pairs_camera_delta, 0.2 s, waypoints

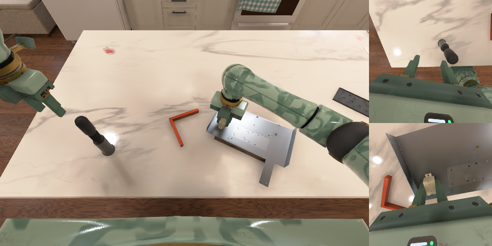R 147 -7 643, 1 54 84, 88 40 -27, 23. L -353 -36 444, 0 53 85, 97 22 -13, 54. Base. Head 0 58. Camera 601, 0 -53 -85

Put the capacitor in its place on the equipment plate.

R: position x=+0 y=+3 z=+3 rotation rx=-0.1 ry=+0.1 rz=+0.5 grip=-22 | L: rotation rx=+0.2 ry=+0.5 rz=+0.2 | base forward=+0 left=+1 turn_left=+0.0
